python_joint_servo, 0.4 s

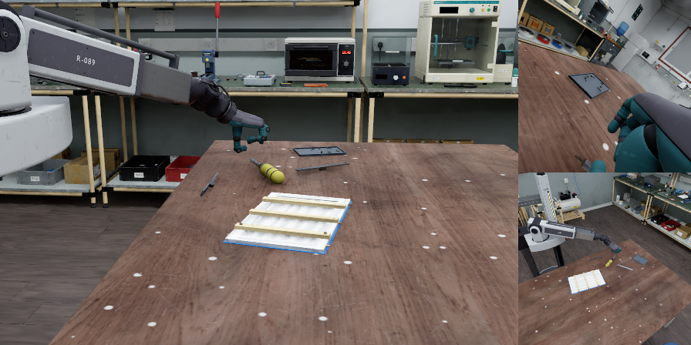R joints -62 75 157 -41 -34 60, 454 650 812, 18 18 -97, 84 49 25, 20, tips 17 21 105, 17 75 105, 6 36 87, -8 31 78, -18 33 70. Torso joints 645. Base. Camera 604 -920 1165, -8 96 -26, 100 9 0
arm.servo_j([-1.090, 1.306, 0.157, -0.722, -0.598, 1.039])
arm.gripper.move(0.020)
arm.move_thumb(0.017, 0.021, 0.105)
arm.move_index(0.017, 0.075, 0.105)
arm.move_middle(0.006, 0.036, 0.087)
arm.move_ring(-0.008, 0.031, 0.078)
arm.move_little(-0.018, 0.033, 0.070)
torso.move(0.645)
base.move(0.000, 0.000, 0.000)

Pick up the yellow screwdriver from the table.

arm.servo_j([-1.060, 1.363, 0.169, -0.508, -0.765, 0.825])
arm.move_ring(-0.008, 0.032, 0.078)
